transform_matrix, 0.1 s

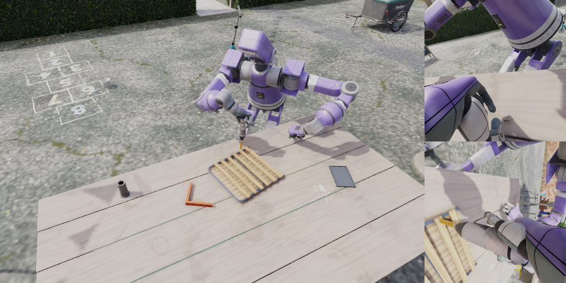R 513 74 195, 50 58 -64, -86 43 -28, 0, tips 71 93 79, 21 36 83, 4 38 72, -12 43 47. L 243 299 29, -30 6 -95, 19 98 0, 5, tips 18 -33 107, 18 -61 108, 6 -43 74, -10 -40 66. Base. Camera 1595 383 1063, -69 -33 -64, -43 90 -1
right matrix: -0.113 -0.856 0.504 0.513 -0.689 0.433 0.582 0.074 -0.716 -0.281 -0.639 0.195; gripper: 0.000; thumb: 0.071 0.093 0.079; index: 0.021 0.036 0.083; middle: 0.004 0.038 0.072; ring: -0.012 0.043 0.047
left matrix: -0.934 0.188 -0.305 0.243 0.179 0.982 0.058 0.299 0.310 0.000 -0.951 0.029; gripper: 0.005; thumb: 0.018 -0.033 0.107; index: 0.018 -0.061 0.108; middle: 0.006 -0.043 0.074; ring: -0.010 -0.040 0.066
base: 0.000 0.000 0.000

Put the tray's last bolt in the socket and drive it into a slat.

right matrix: -0.115 -0.857 0.503 0.513 -0.691 0.432 0.579 0.074 -0.714 -0.281 -0.642 0.196; thumb: 0.065 0.095 0.081; index: 0.021 0.034 0.076; middle: 0.005 0.039 0.066; ring: -0.013 0.045 0.046
left matrix: -0.934 0.188 -0.305 0.243 0.179 0.982 0.058 0.299 0.310 -0.001 -0.951 0.029; gripper: 0.004; thumb: 0.018 -0.033 0.106; ring: -0.010 -0.040 0.067
